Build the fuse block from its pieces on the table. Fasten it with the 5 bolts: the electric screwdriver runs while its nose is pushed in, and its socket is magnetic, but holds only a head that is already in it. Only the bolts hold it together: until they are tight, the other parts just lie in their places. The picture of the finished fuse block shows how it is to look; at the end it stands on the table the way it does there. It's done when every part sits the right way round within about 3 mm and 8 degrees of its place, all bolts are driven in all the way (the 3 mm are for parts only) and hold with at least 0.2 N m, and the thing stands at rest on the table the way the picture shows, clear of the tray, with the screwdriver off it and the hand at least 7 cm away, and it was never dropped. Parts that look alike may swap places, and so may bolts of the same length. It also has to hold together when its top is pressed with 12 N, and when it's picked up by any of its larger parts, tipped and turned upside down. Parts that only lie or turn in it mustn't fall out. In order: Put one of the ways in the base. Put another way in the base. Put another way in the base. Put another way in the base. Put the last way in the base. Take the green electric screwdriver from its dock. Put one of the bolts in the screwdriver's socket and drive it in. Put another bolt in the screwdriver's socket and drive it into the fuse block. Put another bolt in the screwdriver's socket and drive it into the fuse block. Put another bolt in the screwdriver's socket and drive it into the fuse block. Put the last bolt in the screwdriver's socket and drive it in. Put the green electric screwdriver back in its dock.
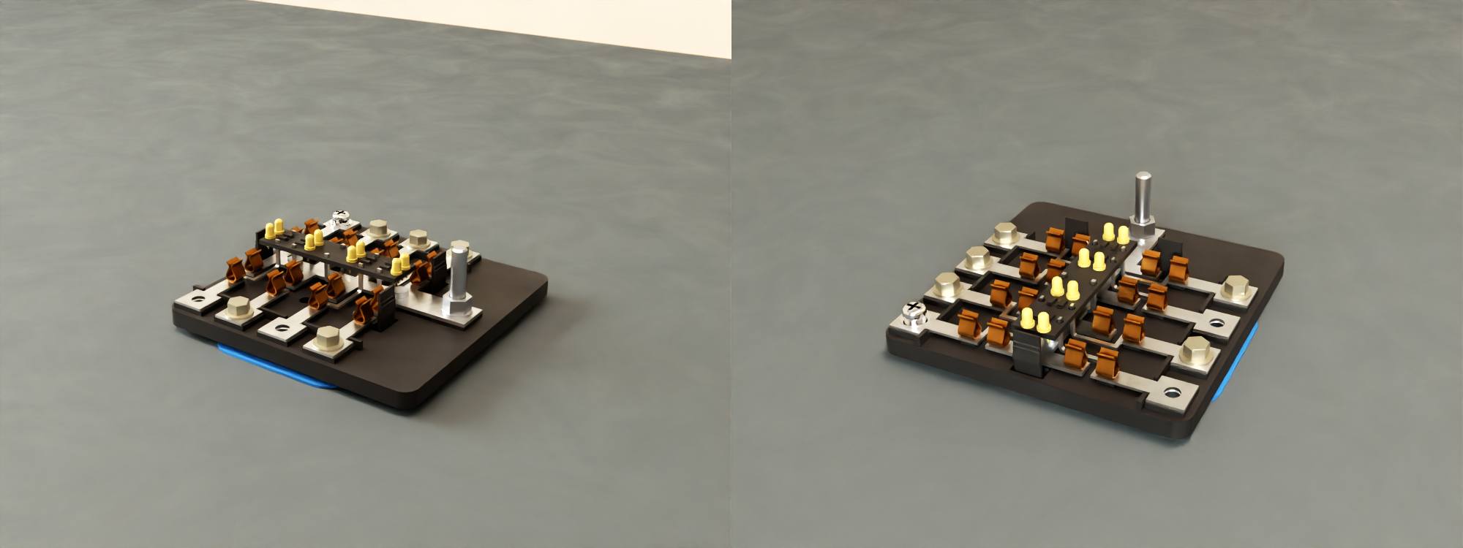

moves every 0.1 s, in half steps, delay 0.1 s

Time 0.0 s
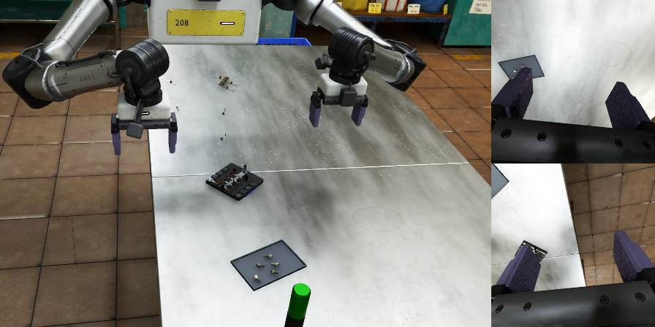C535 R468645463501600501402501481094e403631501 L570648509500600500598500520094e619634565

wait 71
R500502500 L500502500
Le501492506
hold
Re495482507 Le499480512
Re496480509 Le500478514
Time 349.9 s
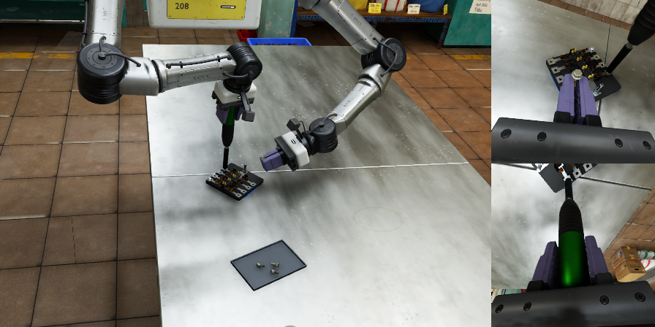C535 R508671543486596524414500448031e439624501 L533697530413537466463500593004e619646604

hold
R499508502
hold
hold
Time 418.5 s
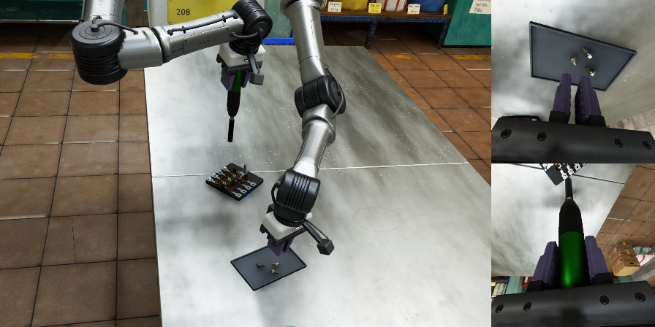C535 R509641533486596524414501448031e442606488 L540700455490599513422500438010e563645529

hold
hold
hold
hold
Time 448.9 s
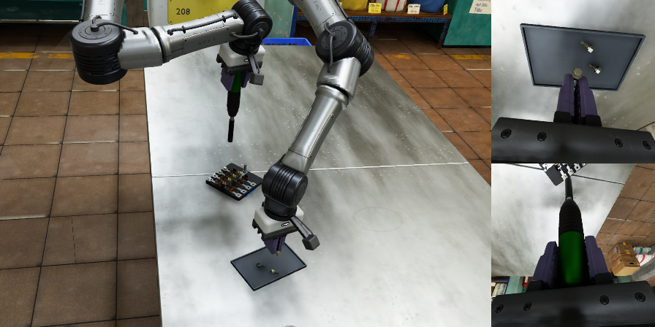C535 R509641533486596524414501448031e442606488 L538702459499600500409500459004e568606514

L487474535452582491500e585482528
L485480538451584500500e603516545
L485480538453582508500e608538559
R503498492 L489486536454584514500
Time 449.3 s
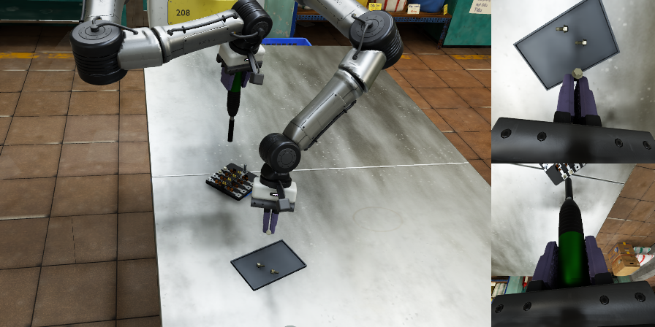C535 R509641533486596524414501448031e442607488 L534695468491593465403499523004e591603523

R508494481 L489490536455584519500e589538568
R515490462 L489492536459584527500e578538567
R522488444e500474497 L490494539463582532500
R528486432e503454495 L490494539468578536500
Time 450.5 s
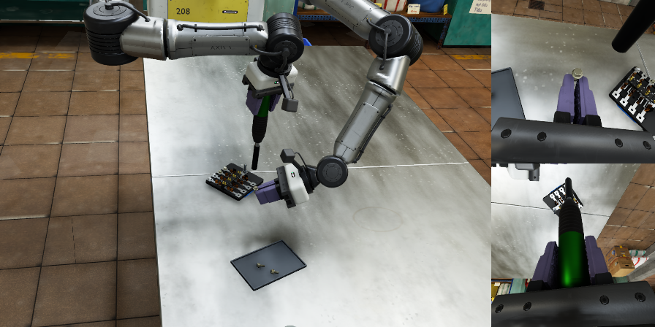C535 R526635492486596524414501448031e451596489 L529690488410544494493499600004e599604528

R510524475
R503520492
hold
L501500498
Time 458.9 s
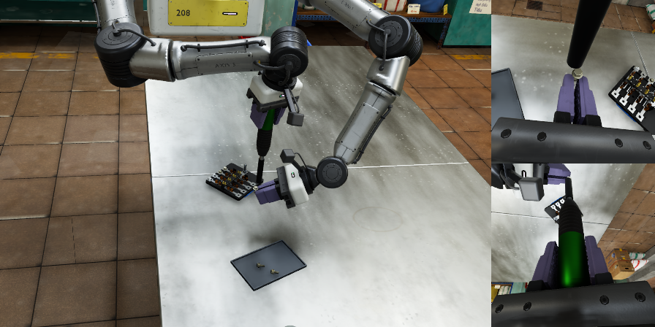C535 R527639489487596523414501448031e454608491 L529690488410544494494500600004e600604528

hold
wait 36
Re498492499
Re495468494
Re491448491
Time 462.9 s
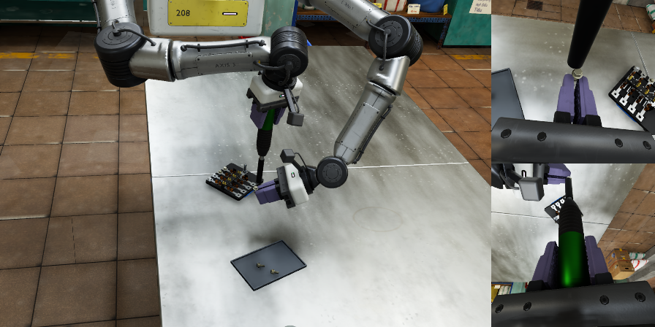C535 R527639489487596523414501448031e454608491 L529690488410544494494500600004e600604528

Re491438491
Re495436494
Re498436496
Re500448500
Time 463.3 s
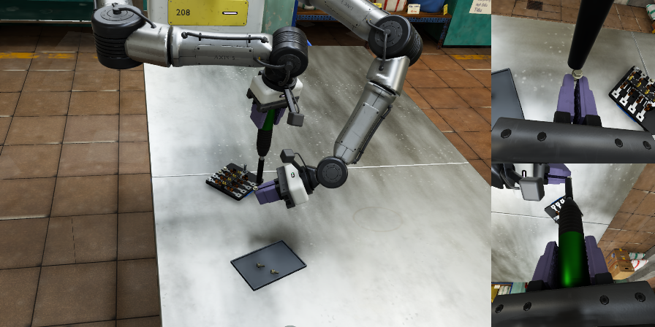C535 R527639489486596523415501448031e453596489 L529690488410544494494500600004e599604528

hold
hold
hold
hold
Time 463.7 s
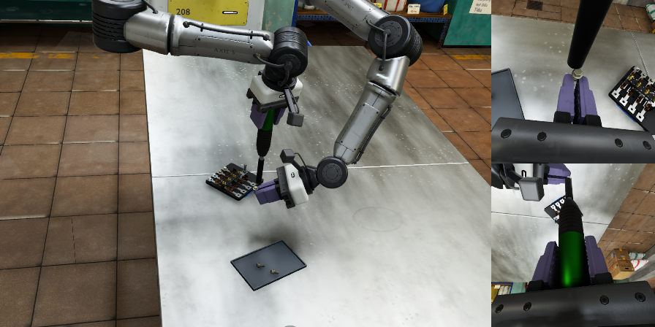C535 R527639489487596523414501448031e453590489 L528690488410544494494499600004e599604528

hold
R500500500
R497506505
R493514510
R494518508
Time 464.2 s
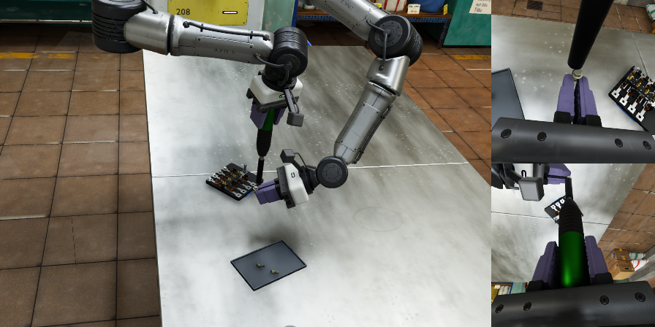C535 R527639489487596523414501448031e452590489 L529690488410544494494500600004e599604528

R498516503
R500510500
hold
hold
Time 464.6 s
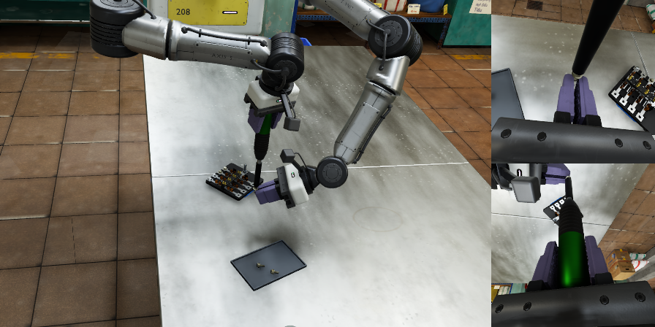C535 R526643490487596523414501448031e451592489 L529690488410544494494500600004e599604528

hold
Re498518499
hold
hold
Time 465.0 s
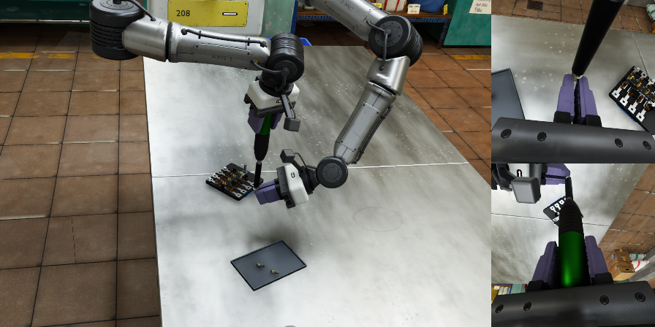C535 R526643490487596523414501448031e451593489 L529690488410544494493500600004e600604528

hold
hold
L500500500
hold
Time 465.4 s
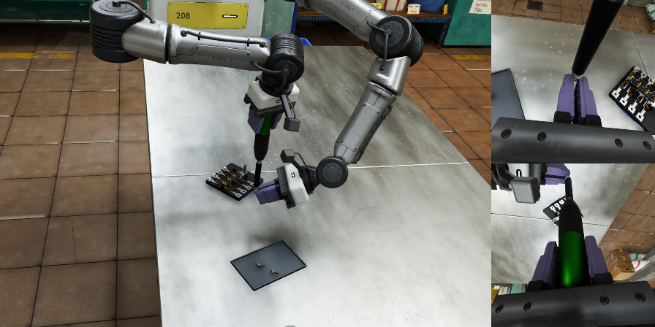C535 R526643490487596523414501448031e451595489 L529690488410544494494500600004e600604528

hold
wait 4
R502500501
hold
R502502501
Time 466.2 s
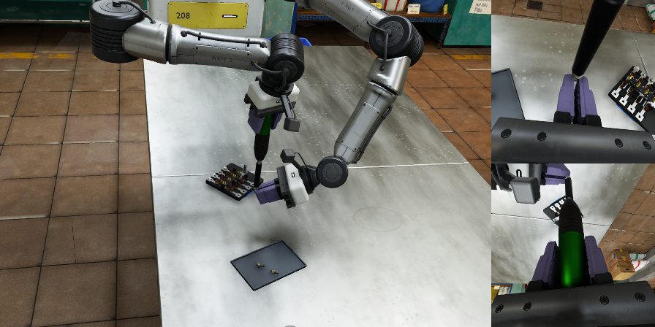C535 R526643490487596523414501448031e451595489 L529690488410544494494500600004e600604529

R500504500
R500506500
R500506500
R500506500
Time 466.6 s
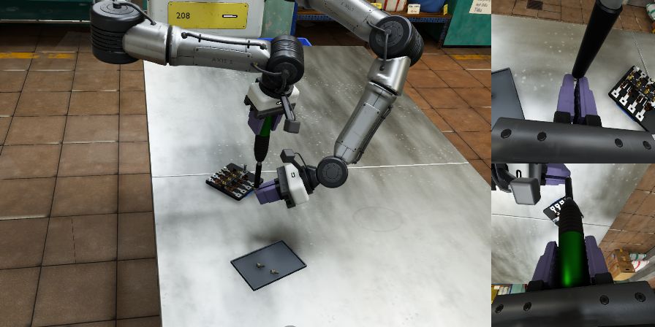C535 R526644490487596523414501448031e452596489 L529690489411544494494499600004e600604528

R500508500
R500508500498500499500
hold
hold
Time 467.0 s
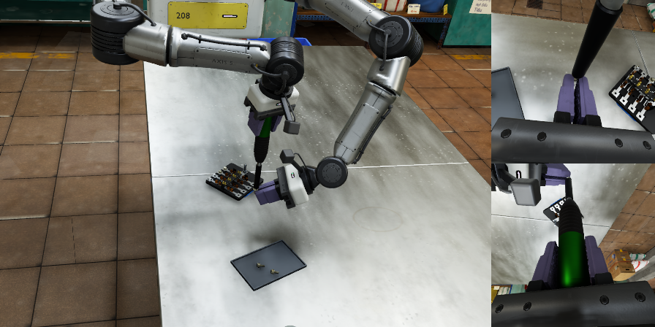C535 R526645490487596523414500448031e452596489 L529691488411545494493499600004e600604528

hold
hold
hold
hold
hold
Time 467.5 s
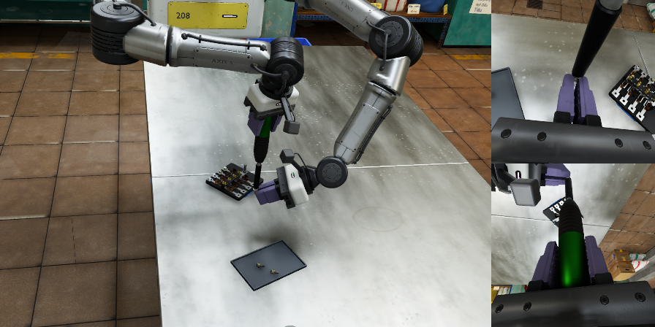C535 R526645490486596523414500448031e452596489 L529690488411545494494500600004e600604528

Re498564503
hold
R500506500
hold
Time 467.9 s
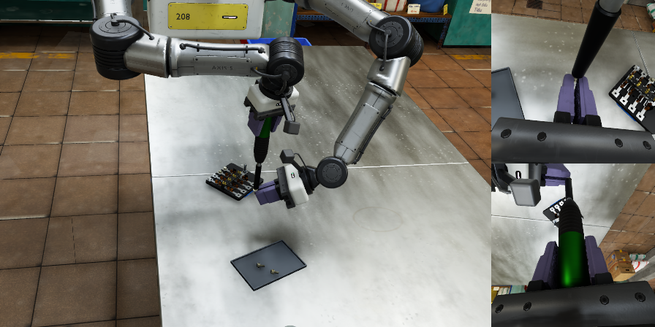C535 R526645491486596523415500448031e452603489 L529690489411544495494499600004e600604528

hold
hold
hold
hold
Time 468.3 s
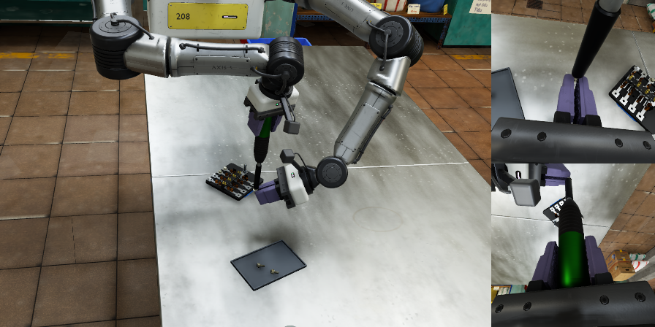C535 R526645490486596523415500448031e452603489 L529690488411544494494499600004e600604528

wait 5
R500496500
R500488500
R502480497
R505474493
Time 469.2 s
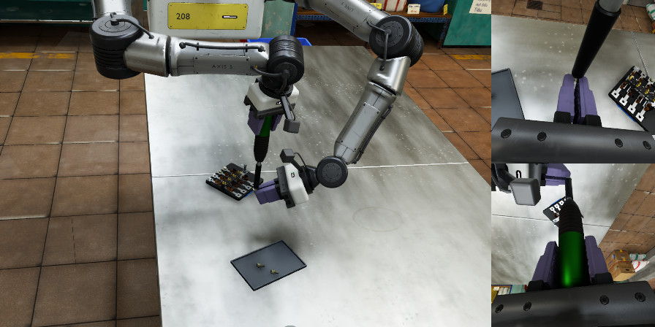C535 R526643490487596523414501448031e451603489 L529690488410544494494500600004e600604529

R505474493
R505480493
R503488495 L500502500
hold
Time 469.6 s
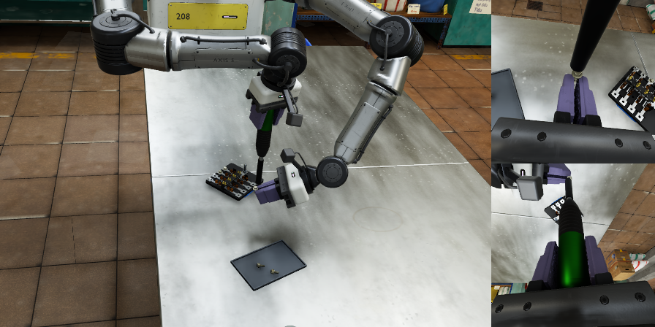C535 R527639489487596523414501448031e453600489 L529690488410544494494500600004e600604529

hold
hold
Re503522502
hold
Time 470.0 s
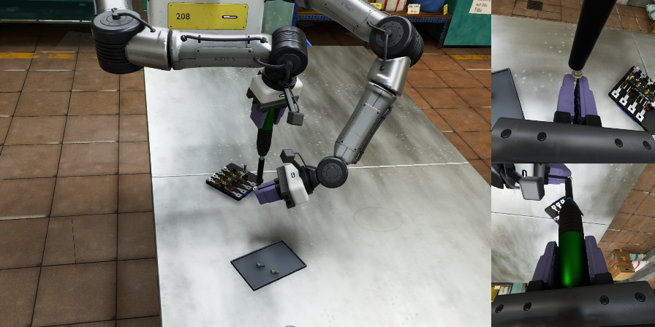C535 R527639489487597523414501448031e453600489 L529690488410544494494500600004e600604529

R500498500
hold
hold
hold
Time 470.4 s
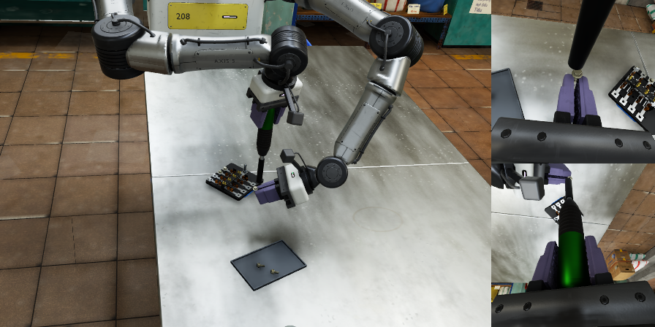C535 R527639489487597523414501448031e453603489 L529690488410544494494500600004e600604529

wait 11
L500500500500500503500
L498500499499500509500
L497500500498500513500
L497502500500500514500
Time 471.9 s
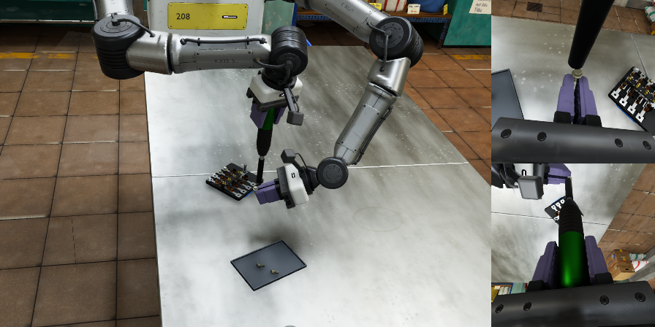C535 R527639489487597523414501448031e453603489 L528690488409542494494500600004e600605529

L497502500500500514500
L498500499
hold
hold
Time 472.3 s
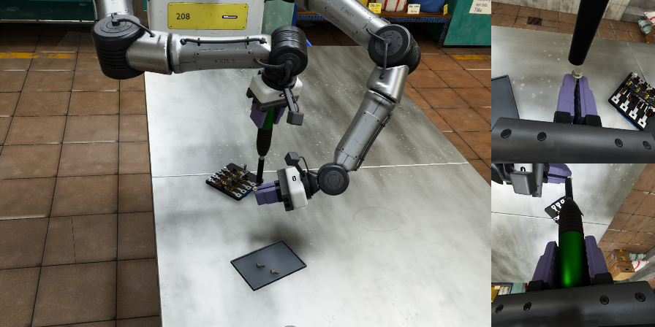C535 R527639489487596523414501448031e453603489 L528690488406533494494500600004e601610530

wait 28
R499500502
R494508505
R491516509
R493520507
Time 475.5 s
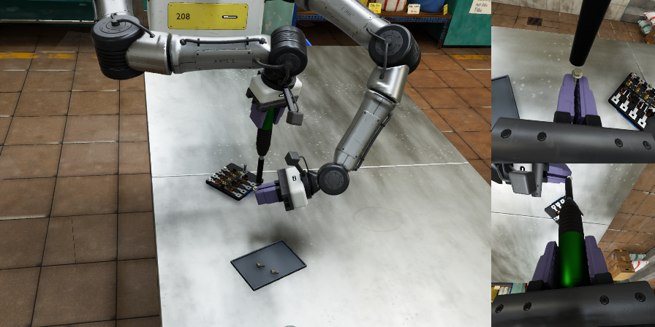C535 R526640490487597523414501448031e452604489 L528690488406533494494500600004e601610530

R498518503
hold
R501502498
hold
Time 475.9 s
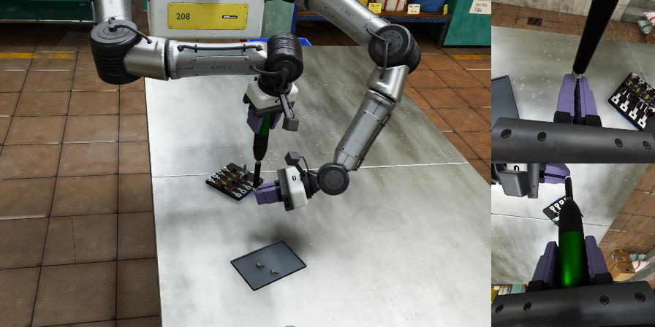C535 R526643490487596523414501448031e451606489 L528690488406533494494500600004e601610530

hold
Re503514502
hold
hold
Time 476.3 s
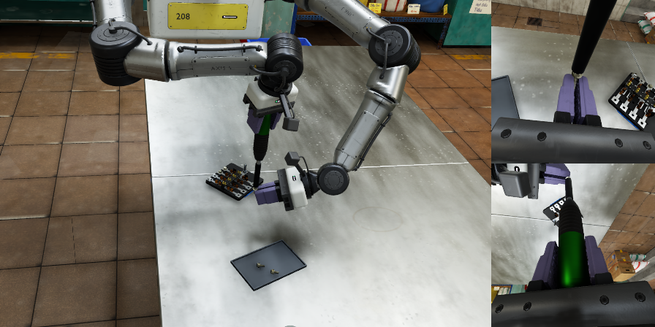C535 R526643490487596523414501448031e451608490 L528690488406533494494500600004e601610530

hold
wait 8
R500500500
hold
R502502501
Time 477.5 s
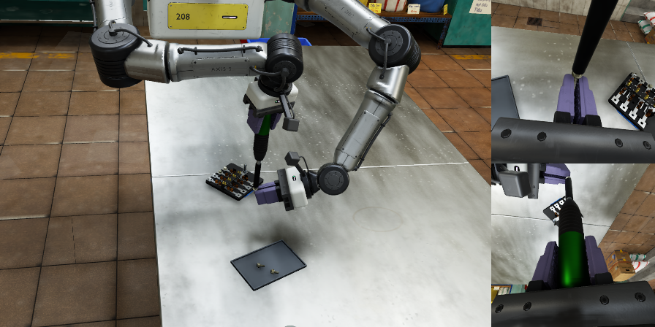C535 R526643490487597523414501448031e451608490 L528690488406533494494500600004e601610530

R502504501
R500506500
R500504500
R500506497
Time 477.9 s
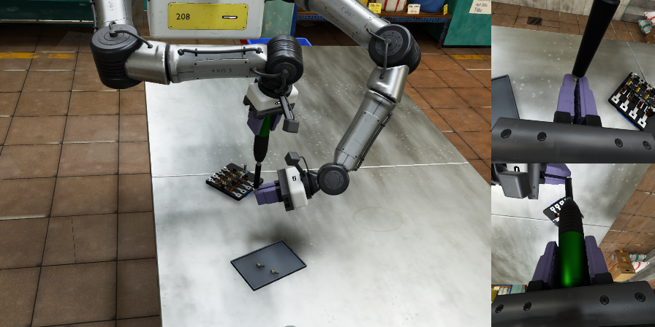C535 R526644491487596523414501448031e452609490 L528690488406534494494500600004e601610530

R501508498
R500508500
hold
hold
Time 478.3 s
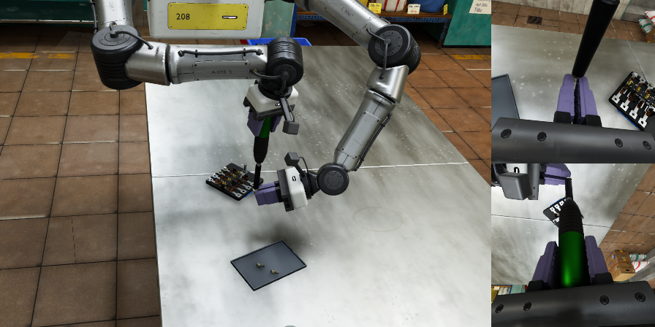C535 R526645491487596523414501448031e452609490 L528691489406534494494500600004e601610530

hold
hold
hold
hold
hold
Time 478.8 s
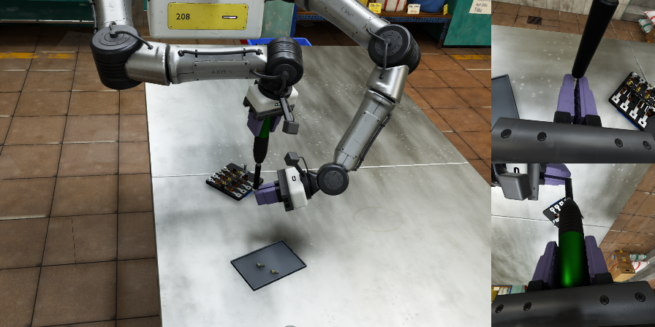C535 R526645491487596523414500448031e452609490 L528691488406534494494500600004e601610530

hold
Re506544509
hold
L502496501
hold
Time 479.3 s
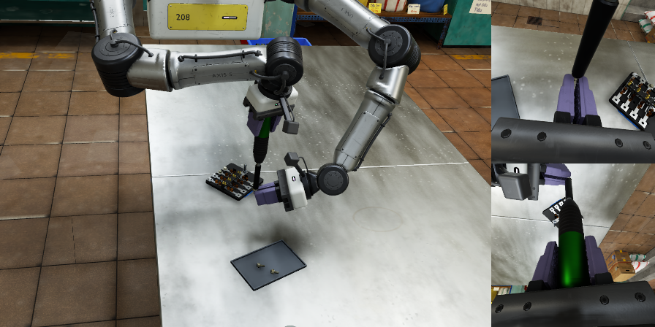C535 R526645491487597523414500448031e453614491 L528691488406534494494500600004e601610530

hold
hold
hold
hold
